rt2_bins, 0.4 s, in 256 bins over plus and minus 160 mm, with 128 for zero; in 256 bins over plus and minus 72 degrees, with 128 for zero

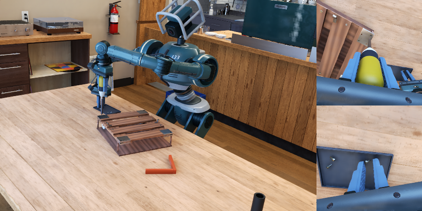R 395 -256 23, 1 0 -100, 39 -92 0, 16. L 541 -31 228, -1 1 -100, 1 -100 -1, 35. Base. Camera 1506 1363 803, -65 -66 -36, -73 68 8

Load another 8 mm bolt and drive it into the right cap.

0 127 129 124 128 128 128 217 130 129 126 128 128 128 255 128 128 128
